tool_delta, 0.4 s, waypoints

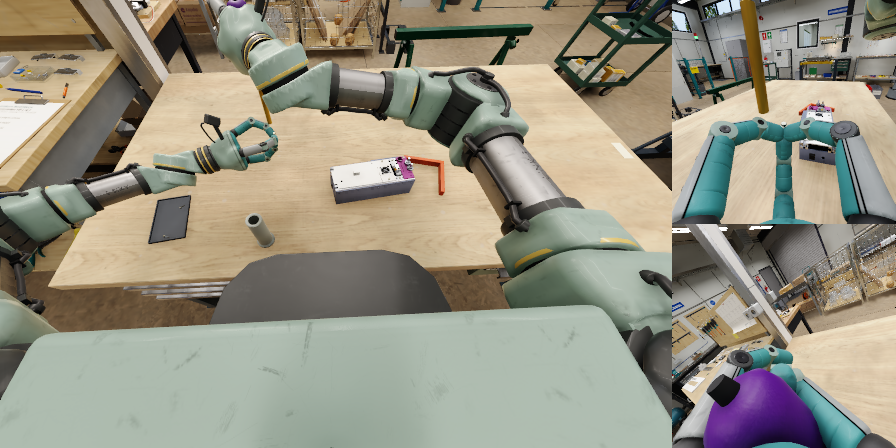R -200 177 527, -54 0 84, 39 89 25, 11, tips 0 2 135, -14 -8 57, 18 -12 85. L -144 374 452, 89 -1 45, 40 -45 -80, 0, tips 0 8 132, 7 -4 132, -6 -4 131. Base. Camera 566, 0 87 49, 100 0 0

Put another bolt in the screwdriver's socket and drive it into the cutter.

R497501480499500500489t500502499i526520463m459514436 L500500500t500498498i496502497m503502498 B500500500
